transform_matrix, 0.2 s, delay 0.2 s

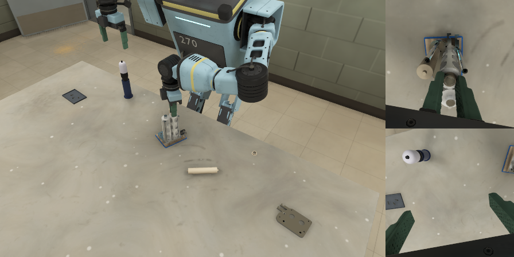R 358 -243 361, 0 0 -100, 0 100 0, 110. L 379 67 151, 0 0 -100, 59 81 0, 18. Base. Camera 1040 637 853, -60 -43 -67, -58 81 0
right matrix: -1.000 0.000 -0.002 0.358 0.000 1.000 0.001 -0.243 0.002 0.001 -1.000 0.361; gripper: 0.110
left matrix: -0.808 0.589 0.001 0.379 0.589 0.808 -0.003 0.067 -0.003 -0.002 -1.000 0.151; gripper: 0.018
base: 0.000 0.000 0.000

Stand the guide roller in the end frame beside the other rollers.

left matrix: -0.808 0.589 0.001 0.379 0.589 0.808 -0.003 0.067 -0.003 -0.001 -1.000 0.152; gripper: 0.032
